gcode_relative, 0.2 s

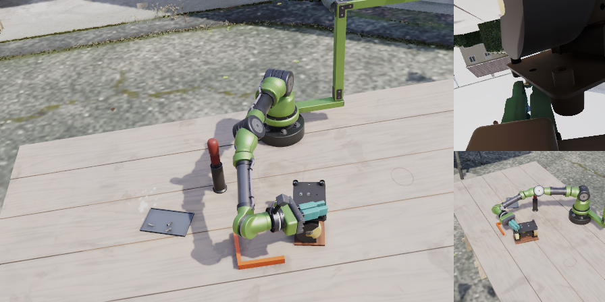R 526 14 137, -20 97 -13, -98 -20 4, 8. Camera 1516 -245 1210, -77 2 -64, 11 99 -11

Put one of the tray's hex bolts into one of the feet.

G91 G1 X0.3 Y-3.2 Z0.3 A0.0 B0.0 C0.0 S0.2
